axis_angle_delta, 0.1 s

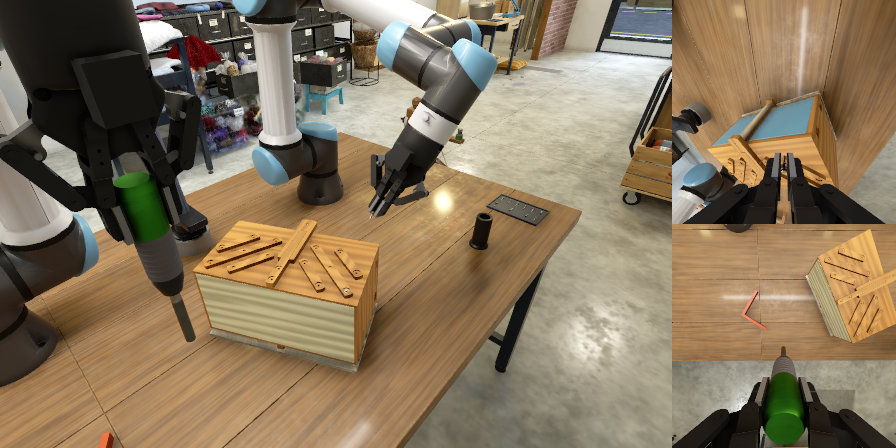R 555 -230 461, -1 1 -100, 0 100 1, 31. L 485 182 245, -29 -40 -87, 95 -2 -31, 6. Camera 854 -306 619, -58 58 -57, 72 70 -3

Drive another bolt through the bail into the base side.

right position: 0.0 0.0 0.1; rotation: 0.87 0.49 0.03 0.3; gripper: 2.1
left position: -0.6 -4.7 -0.1; rotation: -0.11 -0.37 -0.92 13.0; gripper: 0.4
